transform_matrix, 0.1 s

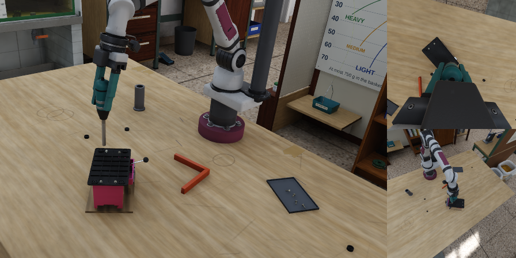R 507 12 258, 26 4 -96, 13 -99 0, 36. Camera 973 785 699, -63 -60 -49, -72 68 9
matrix: 0.956 0.127 0.264 0.507 0.122 -0.992 0.036 0.012 0.266 -0.002 -0.964 0.258; gripper: 0.036

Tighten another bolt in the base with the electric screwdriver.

matrix: 0.958 0.127 0.258 0.501 0.123 -0.992 0.032 0.003 0.260 0.001 -0.966 0.252; gripper: 0.000
